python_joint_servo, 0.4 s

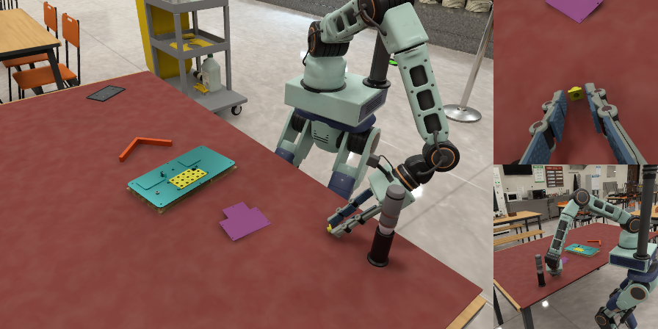R joints -46 57 18 96 -64 68 -26, 419 296 28, 46 -52 -72, -75 -66 0, 29. Torso joints 328. Base. Camera 1086 568 671, -63 -54 -56, -65 76 -1
arm.servo_j([-0.810, 0.994, 0.307, 1.678, -1.116, 1.184, -0.451])
arm.gripper.move(0.029)
torso.move(0.328)
base.move(0.000, 0.000, 0.000)

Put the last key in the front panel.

arm.servo_j([-0.986, 1.167, 0.210, 1.518, -1.146, 1.417, -0.382])
